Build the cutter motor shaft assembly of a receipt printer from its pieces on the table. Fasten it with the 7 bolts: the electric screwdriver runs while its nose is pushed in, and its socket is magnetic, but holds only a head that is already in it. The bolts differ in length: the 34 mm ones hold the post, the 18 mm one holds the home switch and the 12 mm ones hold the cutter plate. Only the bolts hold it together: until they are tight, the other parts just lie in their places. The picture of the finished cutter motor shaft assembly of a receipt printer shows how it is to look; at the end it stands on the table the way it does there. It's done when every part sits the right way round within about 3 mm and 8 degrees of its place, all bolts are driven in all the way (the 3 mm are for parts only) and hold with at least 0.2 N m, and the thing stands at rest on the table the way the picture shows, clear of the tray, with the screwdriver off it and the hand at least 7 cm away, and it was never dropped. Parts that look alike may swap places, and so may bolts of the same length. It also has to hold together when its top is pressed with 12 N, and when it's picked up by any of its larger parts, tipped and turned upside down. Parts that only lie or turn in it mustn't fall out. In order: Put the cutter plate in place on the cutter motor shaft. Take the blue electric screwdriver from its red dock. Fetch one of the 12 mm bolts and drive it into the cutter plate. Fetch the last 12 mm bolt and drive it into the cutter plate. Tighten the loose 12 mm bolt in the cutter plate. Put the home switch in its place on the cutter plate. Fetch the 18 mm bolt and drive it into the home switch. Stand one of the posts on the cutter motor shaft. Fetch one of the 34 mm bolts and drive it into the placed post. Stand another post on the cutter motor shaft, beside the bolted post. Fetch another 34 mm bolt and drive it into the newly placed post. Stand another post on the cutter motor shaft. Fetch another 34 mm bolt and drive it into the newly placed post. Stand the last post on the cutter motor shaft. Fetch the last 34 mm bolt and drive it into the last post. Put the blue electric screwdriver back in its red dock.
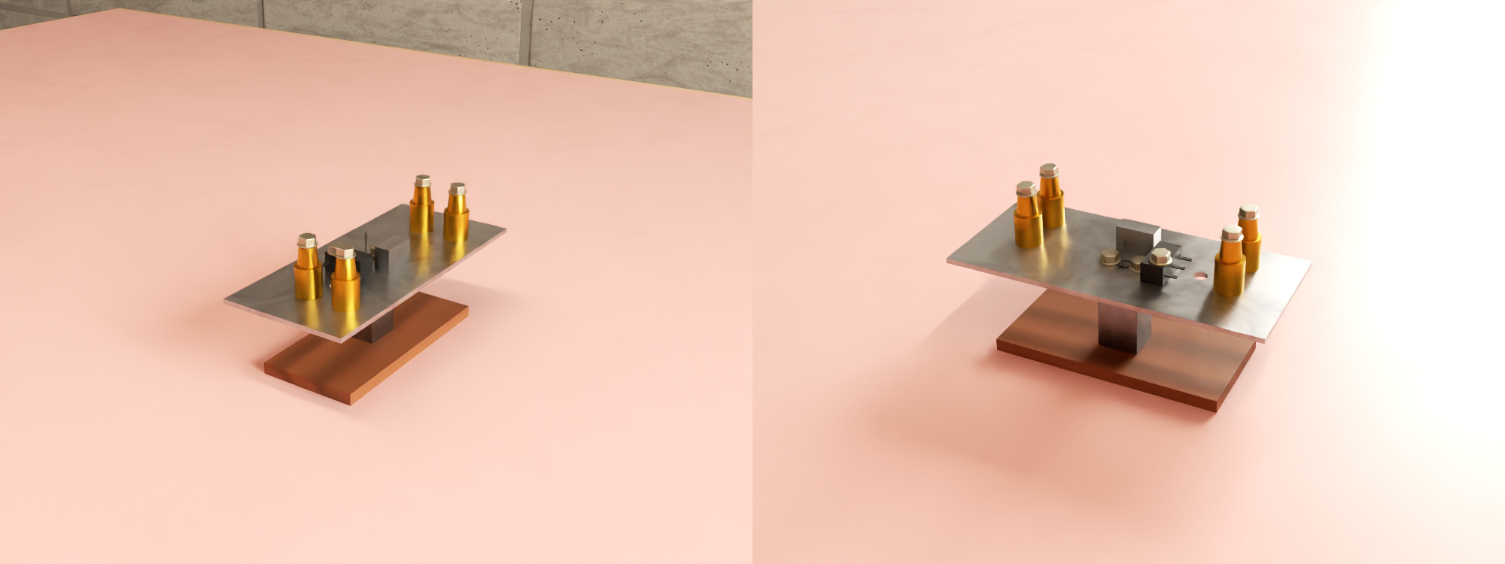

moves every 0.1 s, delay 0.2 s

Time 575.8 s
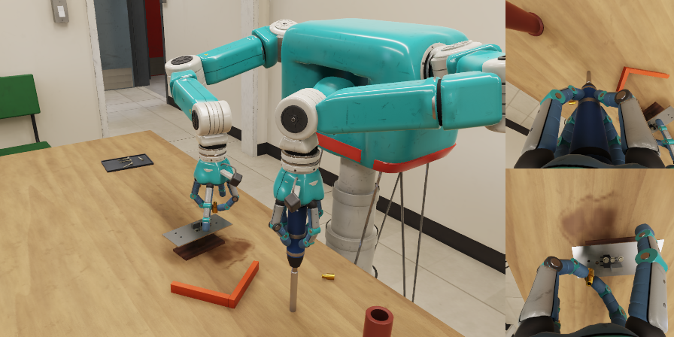C522 R476619479501600500401501516008t500489611i581500619m500511610r419500619e455557547 L515599419499600500416500445023t500517623i519500622m500481622r482500623e582531393

Li460501466m499540466r541501463
Li460501466m499540466r541501463
Li460501466m499540466r541501463
Li460501466m499540466r541501463
Li460501466m499540466r541501463
Li460501466m499540466r541501463
Li460501466m499540466r541501463
Li460501466m499540466r541501463
Li460501466m499540466r541501463
Li460501466m499540466r541501463
Li460501466m499540466r541501463
Li460501466m499540466r541501463
Li460501466m499540466r541501463
Li460501466m499540466r541501463
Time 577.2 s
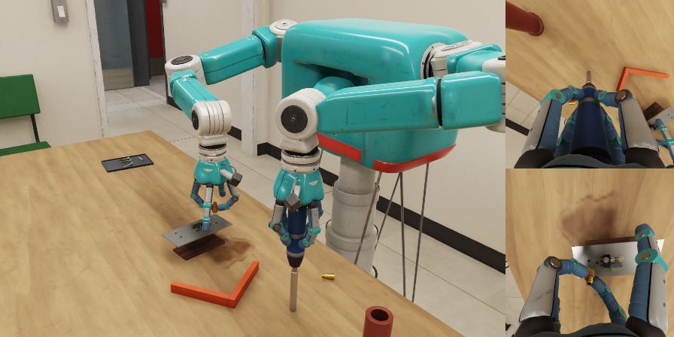C522 R476619479501600500401501516008t500489611i581500619m500510610r419500619e455557547 L515599419499600500416500445023t500517623i519500622m500481622r482500623e582531393

Li460501466m499540466r541501463
Li460501466m499540466r541501463
Li460501466m499540466r541501463
Li460501466m499540466r541501463
Li460501466m499540466r541501463
Li460501466m499540466r541501463
Li460501466m499540466r541501463
Li460501466m499540466r541501463
Li460501466m499540466r541501463
Li460501466m499540466r541501463
Li460501466m499540466r541501463
R500504500500500501500 Li460501466m499540466r541501463
R501511500 Li460501466m499540466r541501463
R501513501 Li460501466m499540466r541501463
